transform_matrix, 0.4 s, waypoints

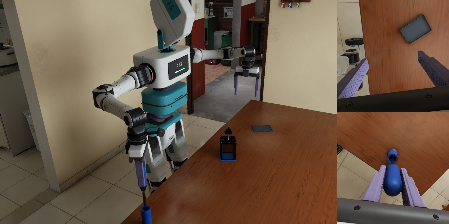R 396 -663 991, 1 1 -100, 49 -87 0, 31. L 410 318 999, 0 0 -100, 99 14 0, 110. Base. Camera 1050 -1384 1700, -53 74 -41, 82 56 -5
right matrix: 0.874 0.486 0.011 0.396 0.486 -0.874 0.006 -0.663 0.013 0.000 -1.000 0.991; gripper: 0.031
left matrix: -0.143 0.990 -0.002 0.410 0.990 0.143 0.003 0.318 0.003 -0.001 -1.000 0.999; gripper: 0.110
base: 0.000 0.000 0.000

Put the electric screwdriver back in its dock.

right matrix: 0.874 0.486 0.011 0.396 0.486 -0.874 0.014 -0.662 0.017 -0.007 -1.000 0.940; gripper: 0.022
left matrix: -0.145 0.989 -0.001 0.410 0.989 0.145 0.005 0.319 0.005 -0.001 -1.000 0.999
